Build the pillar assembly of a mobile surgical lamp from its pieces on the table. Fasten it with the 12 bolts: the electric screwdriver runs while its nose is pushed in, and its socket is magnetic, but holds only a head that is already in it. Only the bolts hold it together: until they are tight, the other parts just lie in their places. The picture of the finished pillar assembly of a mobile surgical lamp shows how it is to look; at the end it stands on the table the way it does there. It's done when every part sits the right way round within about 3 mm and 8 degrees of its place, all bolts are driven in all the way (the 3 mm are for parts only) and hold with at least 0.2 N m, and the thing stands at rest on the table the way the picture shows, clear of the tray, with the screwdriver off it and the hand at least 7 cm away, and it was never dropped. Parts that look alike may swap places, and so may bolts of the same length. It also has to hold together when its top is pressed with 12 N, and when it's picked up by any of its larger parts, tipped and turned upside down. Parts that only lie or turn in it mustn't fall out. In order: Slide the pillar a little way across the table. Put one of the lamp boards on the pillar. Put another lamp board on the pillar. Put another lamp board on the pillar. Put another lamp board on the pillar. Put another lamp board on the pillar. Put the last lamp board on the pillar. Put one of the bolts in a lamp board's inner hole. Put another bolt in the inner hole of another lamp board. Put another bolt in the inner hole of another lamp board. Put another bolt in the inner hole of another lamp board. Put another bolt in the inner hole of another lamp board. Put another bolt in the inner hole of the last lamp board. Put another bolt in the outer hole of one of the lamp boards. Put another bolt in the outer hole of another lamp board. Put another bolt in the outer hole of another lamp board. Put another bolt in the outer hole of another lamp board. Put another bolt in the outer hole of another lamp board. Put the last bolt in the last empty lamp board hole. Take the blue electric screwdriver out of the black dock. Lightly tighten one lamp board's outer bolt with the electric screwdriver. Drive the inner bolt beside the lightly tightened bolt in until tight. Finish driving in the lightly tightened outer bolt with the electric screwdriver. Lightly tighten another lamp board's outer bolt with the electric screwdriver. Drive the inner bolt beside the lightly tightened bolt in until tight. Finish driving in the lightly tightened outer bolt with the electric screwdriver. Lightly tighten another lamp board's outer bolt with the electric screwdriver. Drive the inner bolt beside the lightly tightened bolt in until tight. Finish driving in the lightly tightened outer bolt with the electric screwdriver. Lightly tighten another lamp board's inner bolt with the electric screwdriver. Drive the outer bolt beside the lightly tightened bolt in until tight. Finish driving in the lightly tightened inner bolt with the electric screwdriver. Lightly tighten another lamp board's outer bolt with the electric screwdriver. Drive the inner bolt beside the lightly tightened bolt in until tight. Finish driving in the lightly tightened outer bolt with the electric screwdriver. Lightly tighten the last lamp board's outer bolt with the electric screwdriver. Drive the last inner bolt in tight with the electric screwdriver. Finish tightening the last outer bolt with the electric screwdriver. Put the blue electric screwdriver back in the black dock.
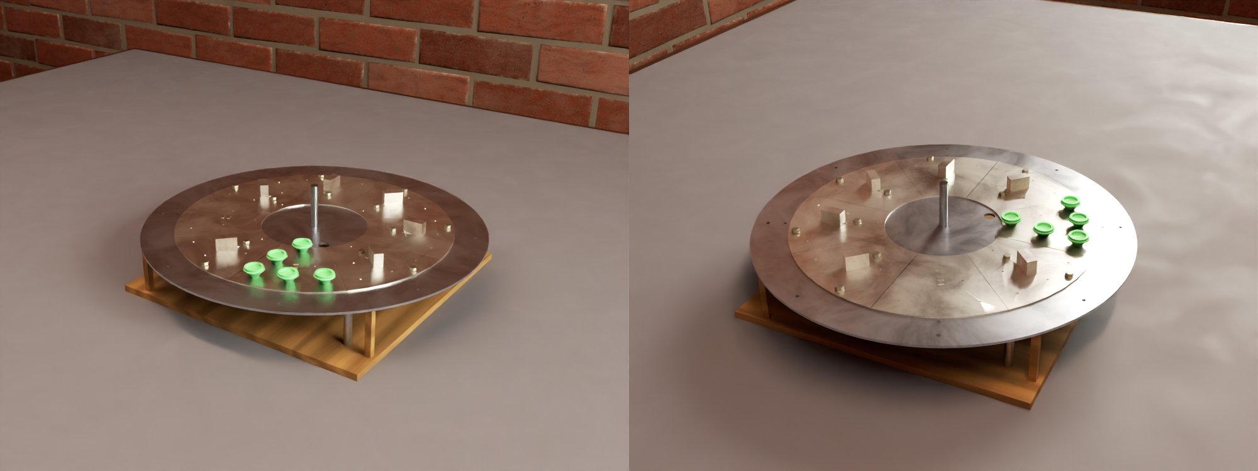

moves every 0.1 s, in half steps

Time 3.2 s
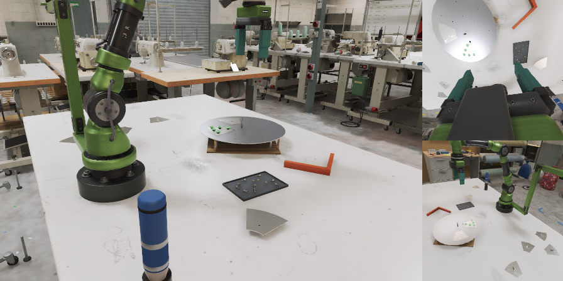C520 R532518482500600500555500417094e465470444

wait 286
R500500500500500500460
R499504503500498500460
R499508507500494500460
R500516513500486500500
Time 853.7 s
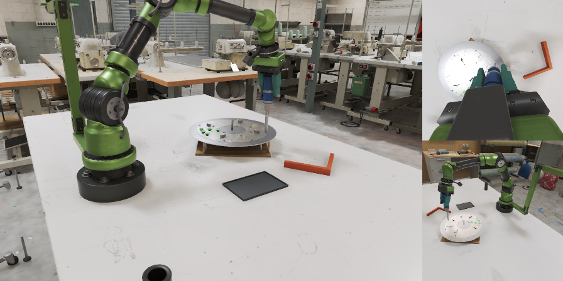C520 R552550506517596521578500438037e470482469

R500498500
R502498499
R500496500
R500494500
hold
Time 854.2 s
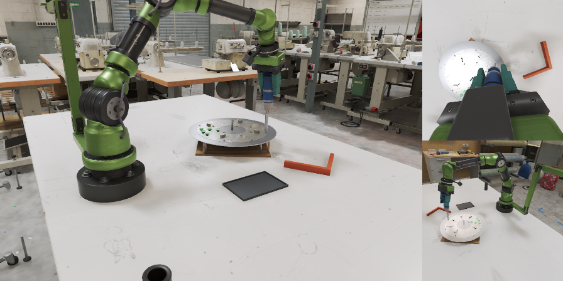C520 R552549506517596521578500438037e470482469

hold
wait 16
R500496500
R500492500
R496486500
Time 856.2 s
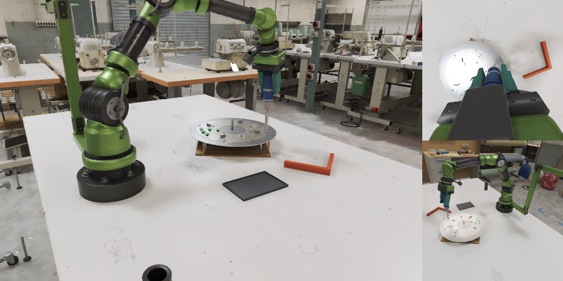C520 R552548506517596521578500438037e470482468

R483484502
R469486504
R454492507
R444496509
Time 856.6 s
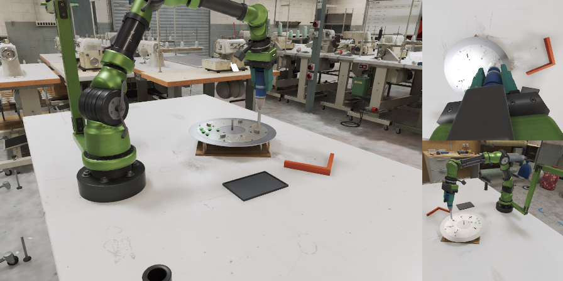C520 R544546508517596522578500438037e465478466

R445500511
R457502508
R473502504
R487502502
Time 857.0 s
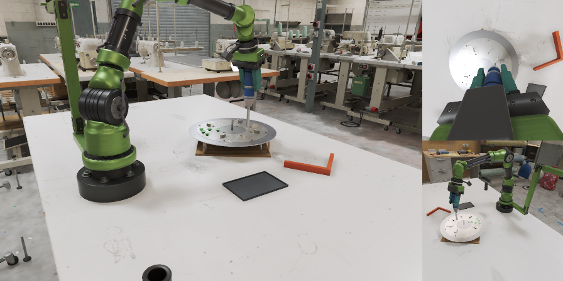C520 R537547509517596522578500438037e458475464

hold
hold
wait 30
R498498501499500498500
R495500503495500494500
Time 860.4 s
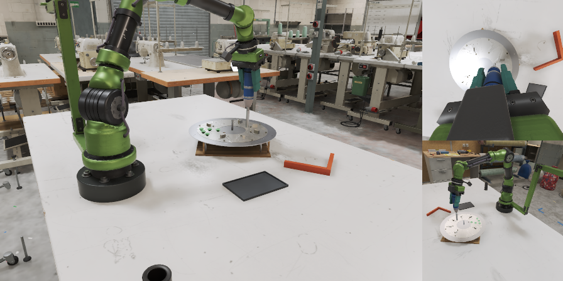C520 R536547509517596521578500438037e458475464

R492500506489500487500
R486502513487500482500
R483506515482500477500
R481508516481500476500
